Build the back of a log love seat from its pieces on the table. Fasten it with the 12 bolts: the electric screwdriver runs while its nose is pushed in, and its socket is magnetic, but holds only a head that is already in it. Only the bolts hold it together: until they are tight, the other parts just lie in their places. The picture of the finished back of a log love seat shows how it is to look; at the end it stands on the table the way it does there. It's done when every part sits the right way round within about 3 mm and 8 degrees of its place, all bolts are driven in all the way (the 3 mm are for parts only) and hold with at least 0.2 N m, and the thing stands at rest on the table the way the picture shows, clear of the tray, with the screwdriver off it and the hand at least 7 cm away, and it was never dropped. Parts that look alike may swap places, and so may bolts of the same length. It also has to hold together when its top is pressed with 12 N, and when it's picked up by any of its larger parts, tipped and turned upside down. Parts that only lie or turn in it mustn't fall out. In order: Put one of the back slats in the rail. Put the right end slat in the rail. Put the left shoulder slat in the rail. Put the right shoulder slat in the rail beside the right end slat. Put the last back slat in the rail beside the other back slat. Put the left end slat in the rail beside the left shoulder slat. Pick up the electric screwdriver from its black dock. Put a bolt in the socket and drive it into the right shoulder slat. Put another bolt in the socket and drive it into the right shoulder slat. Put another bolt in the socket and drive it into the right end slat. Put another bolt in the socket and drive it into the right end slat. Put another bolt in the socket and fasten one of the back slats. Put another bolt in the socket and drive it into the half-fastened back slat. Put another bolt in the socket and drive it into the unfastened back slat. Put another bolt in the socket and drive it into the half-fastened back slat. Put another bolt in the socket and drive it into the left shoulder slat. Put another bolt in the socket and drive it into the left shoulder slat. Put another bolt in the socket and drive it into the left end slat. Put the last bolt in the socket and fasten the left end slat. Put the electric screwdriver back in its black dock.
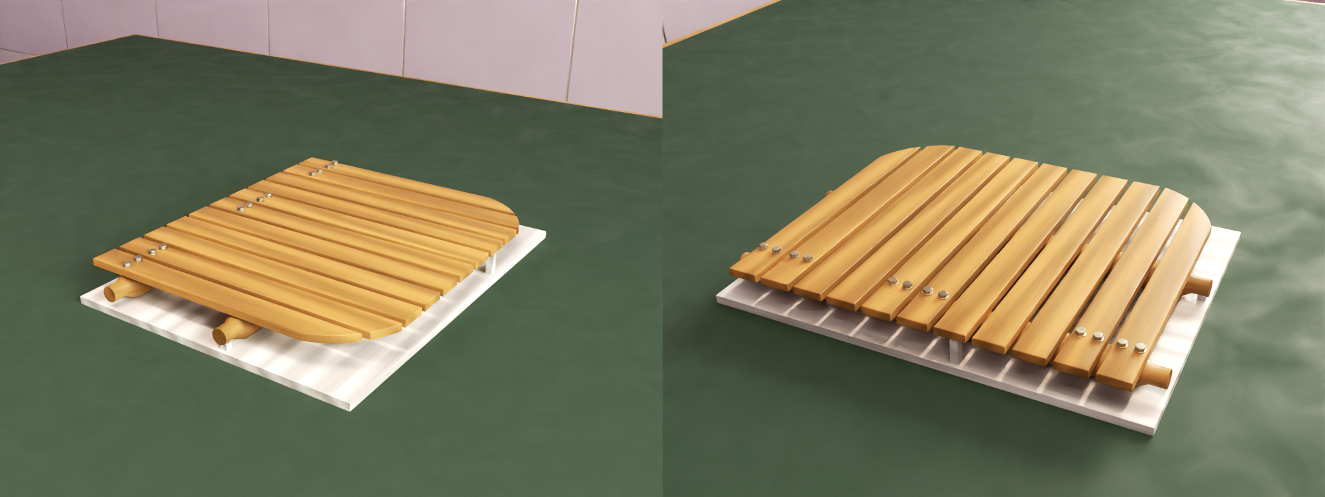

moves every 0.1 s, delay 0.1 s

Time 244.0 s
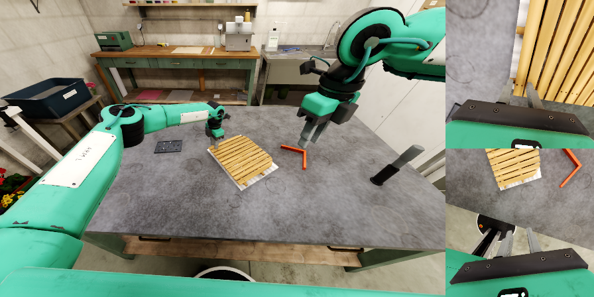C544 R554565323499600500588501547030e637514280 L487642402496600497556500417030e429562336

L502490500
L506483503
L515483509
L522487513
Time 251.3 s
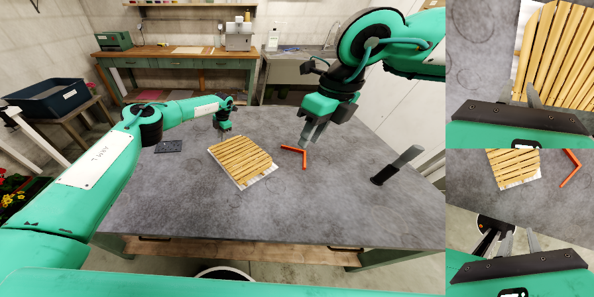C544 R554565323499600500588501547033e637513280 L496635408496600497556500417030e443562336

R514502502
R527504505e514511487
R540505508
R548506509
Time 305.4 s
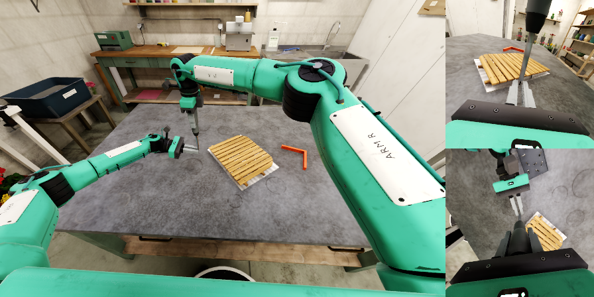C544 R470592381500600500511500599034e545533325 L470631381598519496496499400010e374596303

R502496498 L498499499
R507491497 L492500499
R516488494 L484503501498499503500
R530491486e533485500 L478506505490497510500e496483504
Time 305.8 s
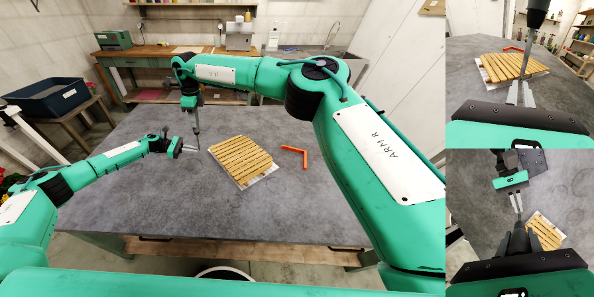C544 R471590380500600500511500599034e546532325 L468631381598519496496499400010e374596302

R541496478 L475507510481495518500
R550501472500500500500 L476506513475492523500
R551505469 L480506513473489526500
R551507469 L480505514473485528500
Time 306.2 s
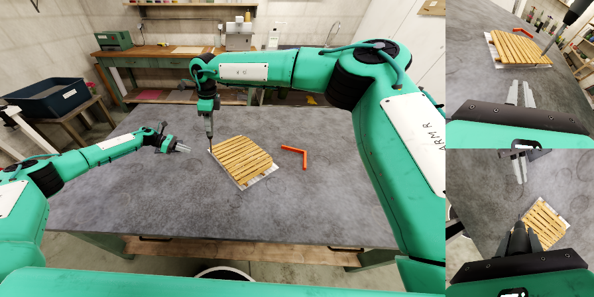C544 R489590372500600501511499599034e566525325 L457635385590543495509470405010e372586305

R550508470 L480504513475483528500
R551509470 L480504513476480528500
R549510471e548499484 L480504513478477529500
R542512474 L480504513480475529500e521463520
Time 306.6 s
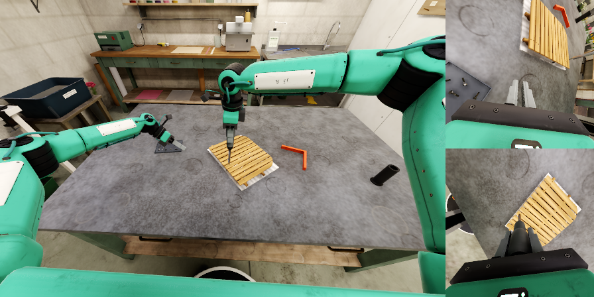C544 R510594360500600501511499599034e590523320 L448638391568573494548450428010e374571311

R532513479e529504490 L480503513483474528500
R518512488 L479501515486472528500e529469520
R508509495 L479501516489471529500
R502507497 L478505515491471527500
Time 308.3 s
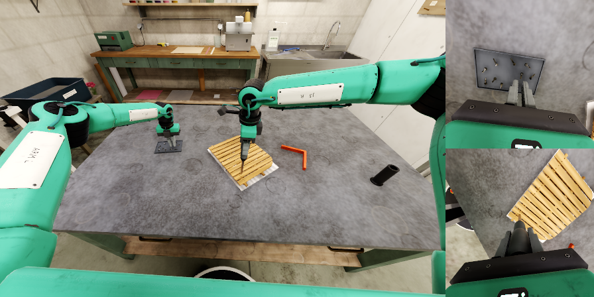C544 R521601353500600500511500599034e603525315 L428646406501600494600500510010e397556327

hold
hold
hold
hold
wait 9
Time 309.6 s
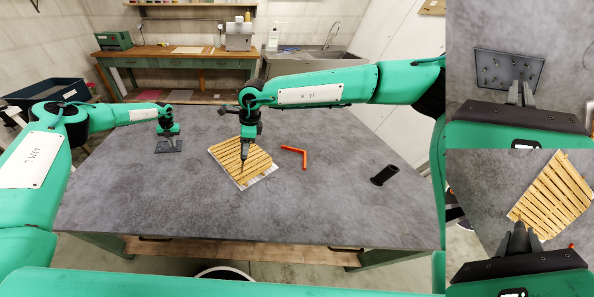C544 R521601353500600500511500599034e603525315 L428646406501600494600500510010e397556327

hold
hold
hold
hold
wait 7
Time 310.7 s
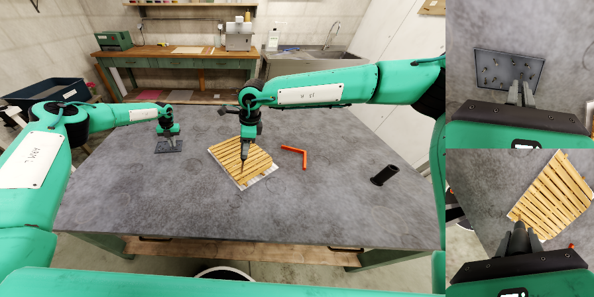C544 R521601353500600500511500599034e603525315 L428646406501600494600500510010e397556327

hold
hold
hold
hold
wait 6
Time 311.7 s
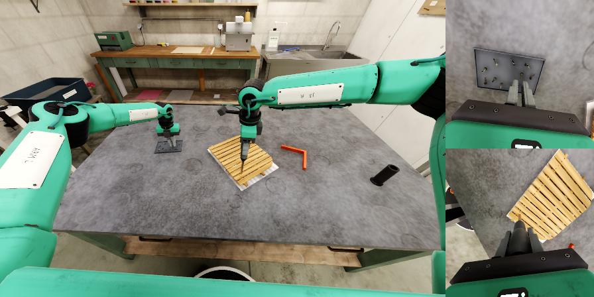C544 R521601353500600500511500599034e603525315 L428646406501600494600500510010e397556327

hold
hold
hold
hold
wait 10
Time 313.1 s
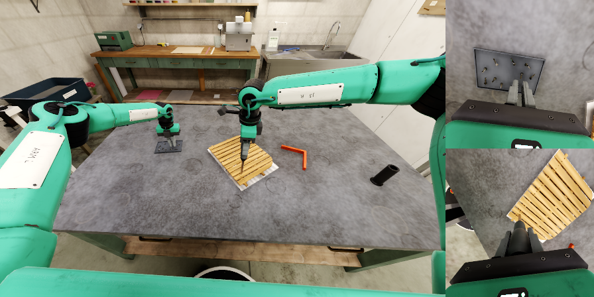C544 R521601353500600500511500599034e603525315 L428646406501600494600500510010e397556327

hold
hold
hold
hold
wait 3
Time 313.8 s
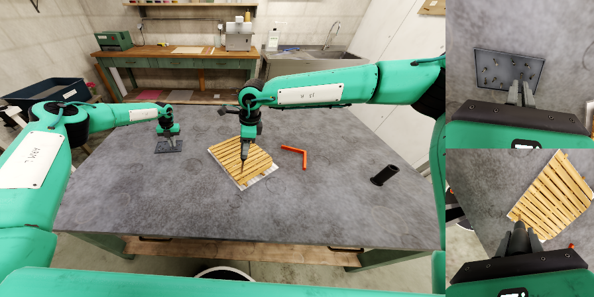C544 R521601353500600500511500599034e603525315 L428646406501600494600500510010e397556327

hold
hold
hold
hold
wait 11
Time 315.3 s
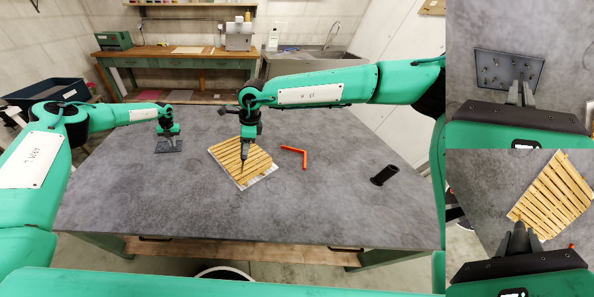C544 R521601353500600500511500599034e603525315 L428646406501600494600500510010e397556327

hold
hold
hold
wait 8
R499499499
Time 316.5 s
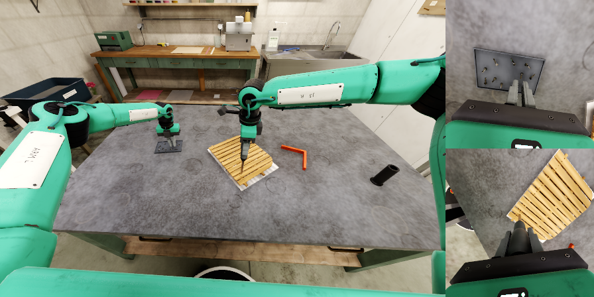C544 R521601353500600500511500599034e603525315 L428646406501600494600500510010e397556327

R497500499
R496501499
R497500499
R498500499
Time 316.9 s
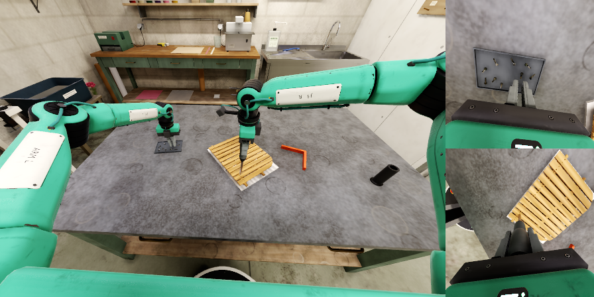C544 R520602353500600500511500599034e603525316 L428646406501600494600500510010e397556327

R500500499
R501500499 L501500500500501500500
R501500499 L500503502500502500500
R500500499 L500506503500503500500
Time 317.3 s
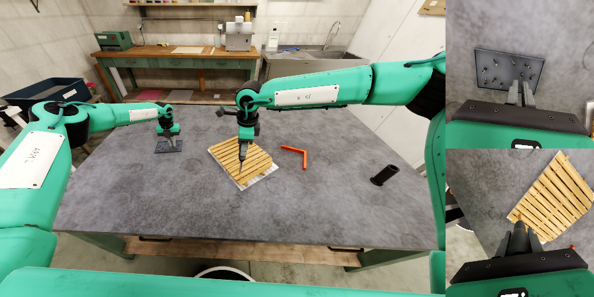C544 R519603353500600500511500599034e602525316 L428646406501600494600500509010e397556327

R500500499 L500508502500503500500
R500500499 L500508501
L500505500
R500501499 L501502499
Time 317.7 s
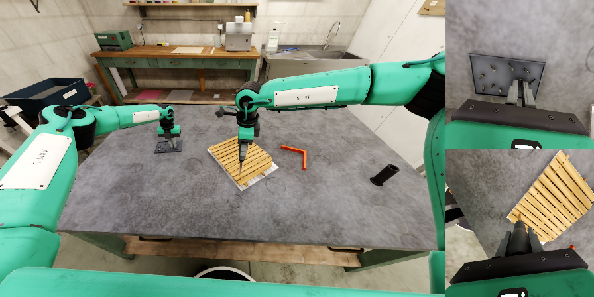C544 R519603353501600500511500599034e602526317 L428649408501600494600500506010e400559328

hold
hold
L500501499500500500490
hold
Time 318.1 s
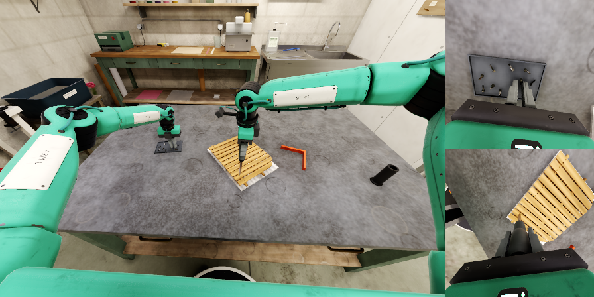C544 R519603353501600500511500599034e602526317 L428650408500600494600500506010e400560328

L501501499
hold
hold
hold
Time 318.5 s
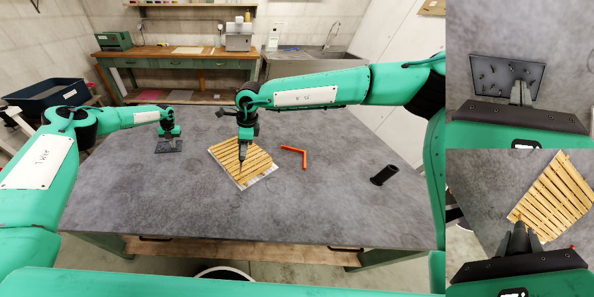C544 R519603353501600500511500599034e602526317 L428650408500600494600500506001e400560328

hold
hold
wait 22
R500498499
R501497500
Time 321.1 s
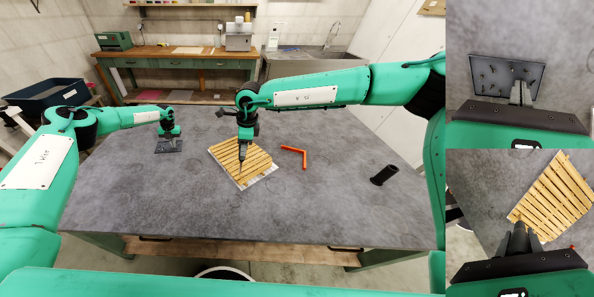C544 R519603353501600500511500599034e602526317 L428650408500600494600500506002e400560328

R501496500
hold
R500498499
R500500499
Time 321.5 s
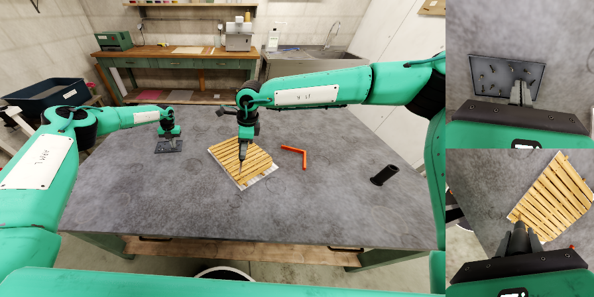C544 R519603354500600500511500599034e602525317 L428650408500600494600500506002e400560328

hold
R501500499
R501500499
R501500499
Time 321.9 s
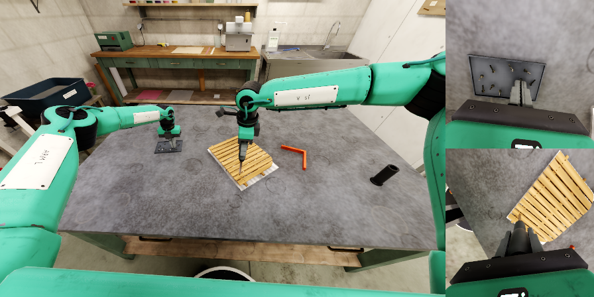C544 R519603354500600500511500599034e602526317 L428650408500600494600500506002e400560328

R500501500
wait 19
R500499499
R500497499
R500496499
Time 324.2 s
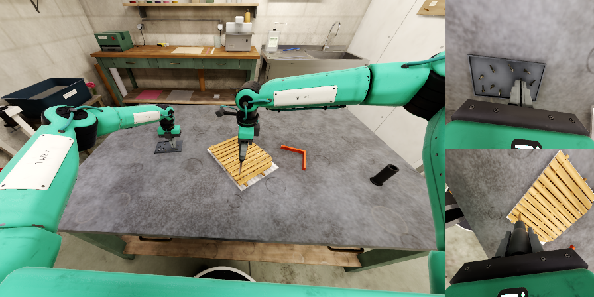C544 R519603354500600500511500599034e602526317 L428650408500600494600500506002e400560328

R500496499
R500498499
R500499499
R500500499
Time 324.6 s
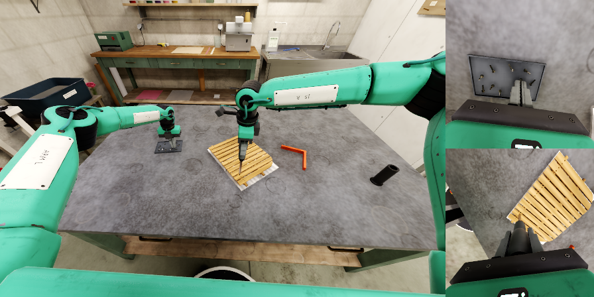C544 R519603354500600500511500599034e602526317 L428650408500600494600500506002e400560328

R500501499
R501501499
R501501499
R500501499
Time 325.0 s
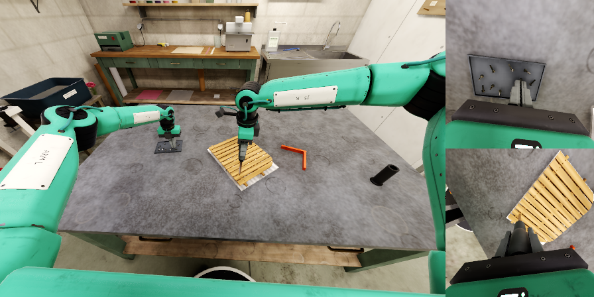C544 R519604354500600500511500599034e602526317 L428650408500600494600500506002e400560328

hold
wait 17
R500499499
R500501499
R501502499
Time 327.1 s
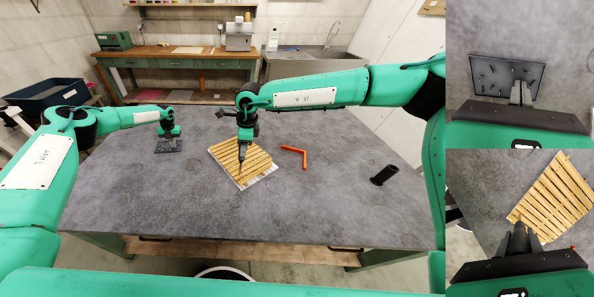C544 R519604354500600500511500599034e602526317 L428650408500600494600500506002e400560328

R501501499
R501500499
R501500499
R501501499
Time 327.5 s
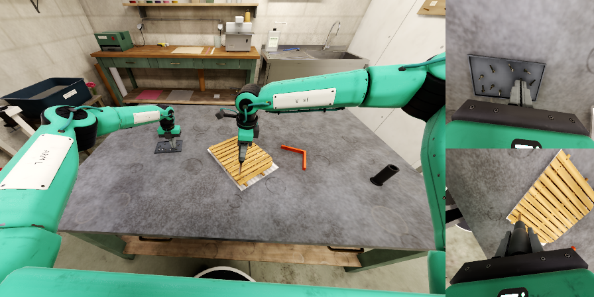C544 R519605354500600500511500599034e602527317 L428650408500600494600500506002e400560328

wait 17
R500500499
R500498499
R500497499
R501496499
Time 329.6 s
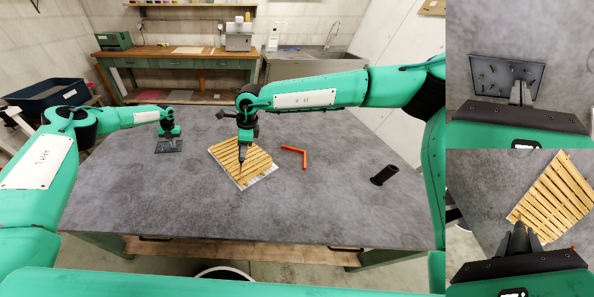C544 R519605353500600500511500599034e602527317 L428650408500600494600500506002e400560328

hold
hold
R500499499
R500500499
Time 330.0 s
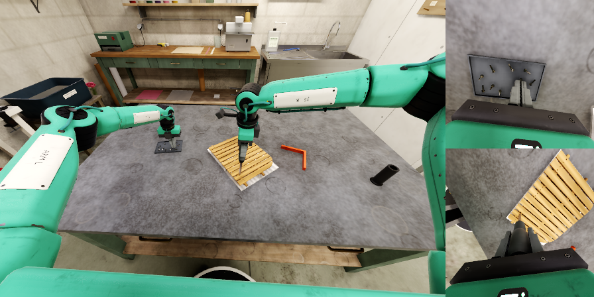C544 R519605353500600500511500599034e602527317 L428650408500600494600500506002e400560328

R500501499
R500501499
hold
R501500499
hold
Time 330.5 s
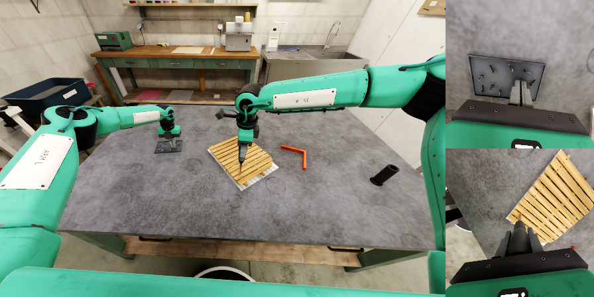C544 R519605353500600500511500599034e602527317 L428650408500600494600500506002e400560328

hold
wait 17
L501499498500501500500
R500502499 L501493498
R500503499 L505487496500504497500
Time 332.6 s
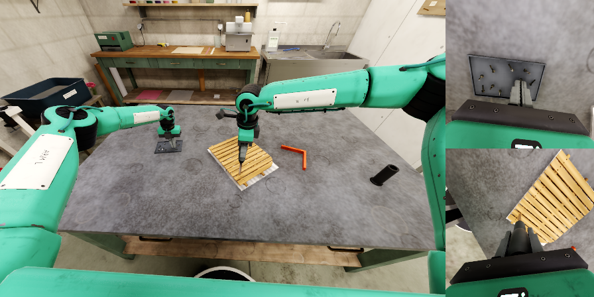C544 R519605353500600500511500599034e602527317 L428650408500600494600500505002e400560328

R500504499 L515483490501511490500
L523486483502519483500
R500503499 L527490481503524477500
R500503499 L527494481505527474500
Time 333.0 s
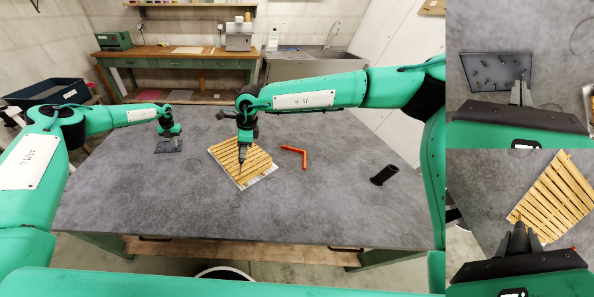C544 R519606354500600500511500599034e602527318 L433645404512599495599487490002e393557325

L527495482509528473500
R501503499 L526495482512527473500
L525494482514526472500
R501504499 L524494483516525472500
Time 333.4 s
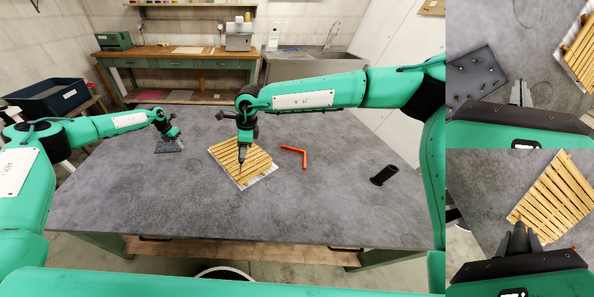C544 R519606354501600500511500599034e602527318 L445642397546589495576458450002e382566318

L523494484519523472500
L523494484521521472500
L524494483523519472500
L524493482525516473500
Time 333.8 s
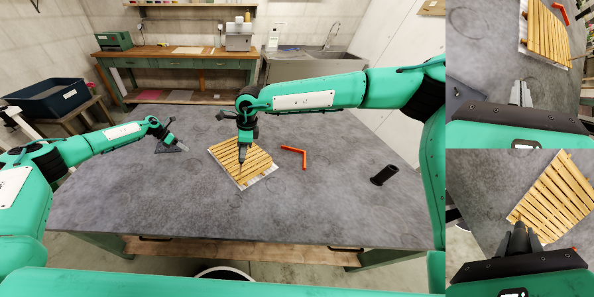C544 R519606354500600500511500599034e602528318 L455640390575566495534454418002e375579311

L524493482525513474500e498535485
R500503499e498501501 L524494482524511476500
L522495483521507479500
L519495485516505484500
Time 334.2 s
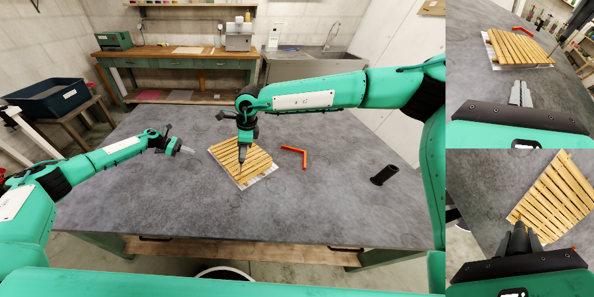C544 R519606354501600500511500599034e601527318 L464637383593536496503481402002e374594304

L513496488510503490500
R501503499 L510497492506501494500
L505499496
L502499498
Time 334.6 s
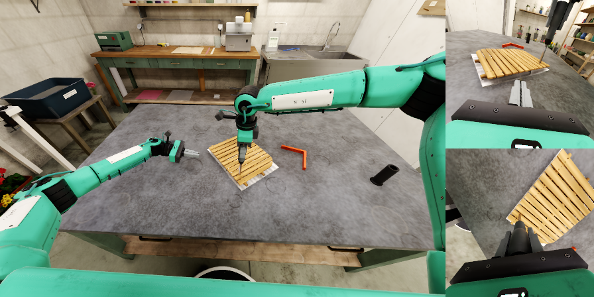C544 R519606354501600500511500599034e601527318 L470636379598520496497499400002e374602300

R501503499
hold
R501504499
hold
